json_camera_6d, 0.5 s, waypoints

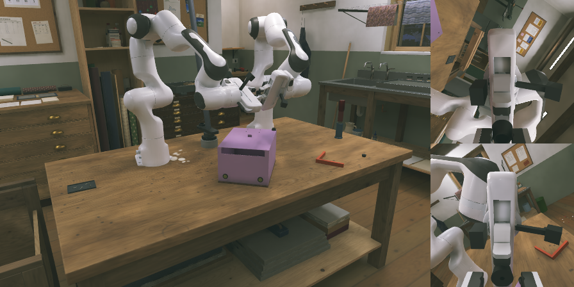R 177 -219 1347, 86 -18 48, 46 70 -55, 36. L 200 -224 1359, -86 18 -47, 23 -70 -68, 18. Camera 592, -3 -95 -32
{"right": {"position": [0.177, -0.219, 1.347], "rotation": [0.236, -0.695, -0.679, 0.458, 0.696, -0.553], "gripper": 0.036}, "left": {"position": [0.200, -0.224, 1.359], "rotation": [0.454, 0.694, -0.558, 0.227, -0.696, -0.681], "gripper": 0.018}}

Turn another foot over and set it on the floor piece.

{"right": {"position": [0.080, -0.210, 1.302], "rotation": [0.464, -0.777, -0.426, 0.366, 0.606, -0.706], "gripper": 0.036}, "left": {"position": [0.144, -0.213, 1.269], "rotation": [0.646, 0.605, -0.465, -0.103, -0.535, -0.838], "gripper": 0.014}}
